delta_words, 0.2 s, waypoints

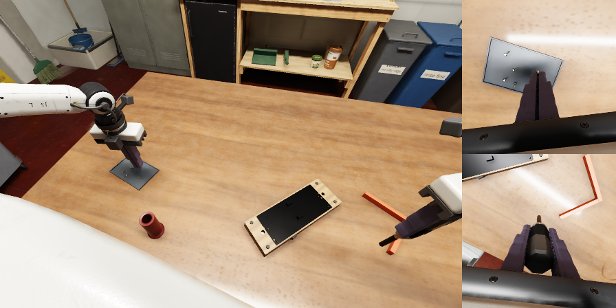R 357 399 145, 1 100 0, 99 0 16, 30. L -309 539 412, 1 100 3, 100 0 -8, 2. Base. Head 23 50. Camera 599, 0 77 64, 100 0 0

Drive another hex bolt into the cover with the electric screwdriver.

R left 46 up 4 away 24 ccw 1 close 10 L right 43 up 5 near 10 tipaway 4 cw 20 tipright 1 close 2 B500500500 E500500
